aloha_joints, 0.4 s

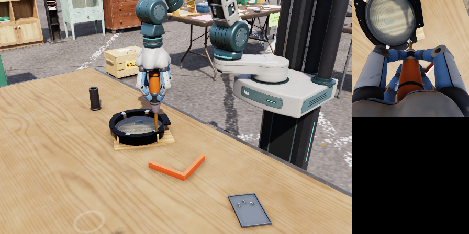R joints 47 -48 16 106 0 59 -91, 542 -114 953, -1 0 -100, -4 100 0, 28, tips 0 -24 156, 25 0 156, 0 23 157, -23 0 157. Torso joints 580. Base. Camera 1129 654 1354, -59 -67 -45, -75 66 0
[0.829, -0.846, 0.280, 1.841, -0.001, 1.023, -1.590, 0.17, 0.000, -0.024, 0.156, 0.025, 0.000, 0.156, 0.000, 0.023, 0.157, -0.023, 0.000, 0.157, 0.580, 0.000, 0.000, 0.000]

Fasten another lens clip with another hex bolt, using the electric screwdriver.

[0.827, -0.846, 0.261, 1.838, 0.001, 1.043, -1.591, 0.08, -0.002, -0.001, 0.144, -0.013, 0.004, 0.131, -0.007, -0.020, 0.125, 0.021, 0.004, 0.124, 0.580, 0.000, 0.000, 0.000]
